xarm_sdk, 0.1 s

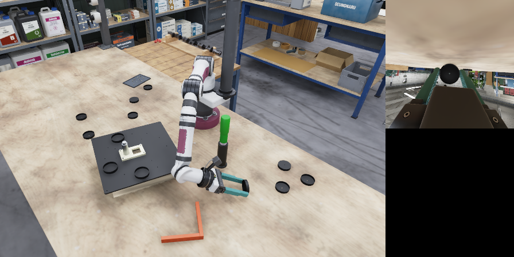R 211 428 26, -73 52 -44, -58 -82 0, 52. Camera 798 796 810, -54 -58 -61, -74 67 1
arm.set_servo_cartesian([211.3, 427.9, 26.5, 179.5, 64.1, -35.8])
arm.set_gripper_position(548)

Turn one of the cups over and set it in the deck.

arm.set_servo_cartesian([211.2, 428.2, 26.5, 179.4, 63.7, -35.9])
arm.set_gripper_position(497)
